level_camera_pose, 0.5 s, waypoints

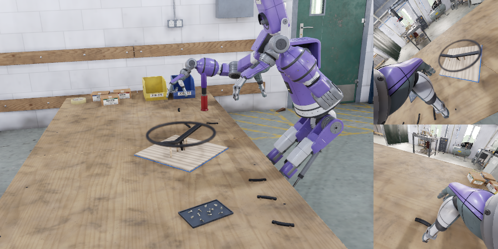R -84 558 2207, 4 93 -37, -100 0 -10, 72, tips 15 -12 123, 15 106 124, 6 43 75, -10 40 67. L 236 366 1408, 0 100 0, 99 0 15, 96, tips 15 12 123, 21 -106 124, 4 -106 125, -13 -107 122. Base. Camera 646, -1 32 95, 100 4 0
R479640802504593463400500490072t500500500i500500500m500500500r500500500 L559591602500600500599500515096t500500500i500500500m500500500r500500500 B500500500

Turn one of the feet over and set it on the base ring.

R479648801504593463400500490042t500520495i500477490r500500499
